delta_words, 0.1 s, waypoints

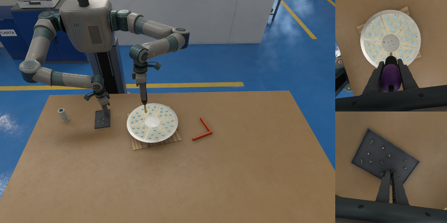R -401 1094 981, 0 100 0, -55 0 84, 7. L -130 840 884, 1 100 -1, 4 -1 -100, 35. Base. Camera 1109, 0 74 67, 100 0 0

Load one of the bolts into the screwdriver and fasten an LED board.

R down 2 cw 1 open 1 L up 2 tipaway 0 close 35 B500500500
